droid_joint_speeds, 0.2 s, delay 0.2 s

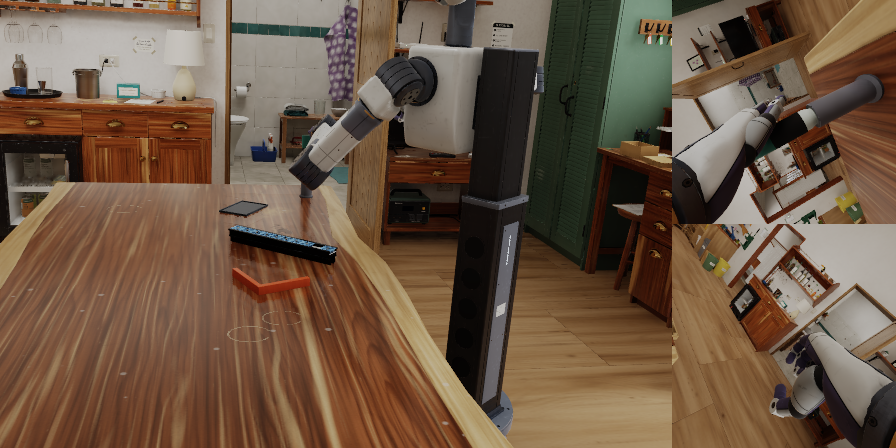R joints 66 84 -76 125 20 -48 66, 558 -382 267, 46 -15 -88, 89 3 46, 21, tips 17 22 106, 17 72 107, 6 43 74, -10 40 66, -21 39 60. L joints 39 15 -56 94 -2 -49 -35, 662 -8 161, 88 26 -39, -24 96 10, 28, tips 58 -103 75, 26 -141 99, 5 -150 105, -17 -138 104, -39 -117 91. Torso joints 707. Base. Camera -1004 1627 574, 64 -72 -28, -73 -68 5

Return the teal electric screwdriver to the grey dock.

[0.00, 0.00, 0.00, 0.00, 0.00, 0.00, 0.00, 0.77, 0.000, 0.000, 0.000, 0.000, 0.000, 0.000, 0.000, 0.000, 0.000, 0.000, 0.000, 0.000, 0.000, 0.000, 0.000, 0.00, 0.00, 0.00, 0.00, 0.00, 0.00, 0.00, 0.67, 0.008, 0.007, 0.000, -0.003, 0.000, -0.006, 0.000, 0.000, 0.000, 0.000, 0.000, 0.000, -0.001, -0.005, -0.004, 0.000, 0.000, 0.000, 0.00]
